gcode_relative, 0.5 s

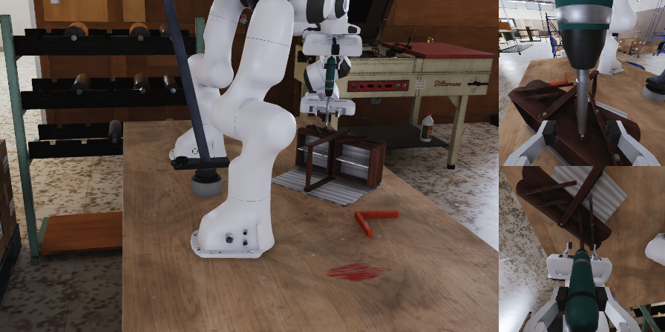R 453 132 388, 1 0 -100, -96 26 -1, 30. L 461 148 212, -34 -93 -14, -94 34 0, 56. Camera -231 -1581 674, 22 91 -34, 98 -22 3

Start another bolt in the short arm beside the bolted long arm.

T1 G91 G1 X0.2 Y-0.3 Z-4.4 A0.0 B0.0 C0.0 S0.3
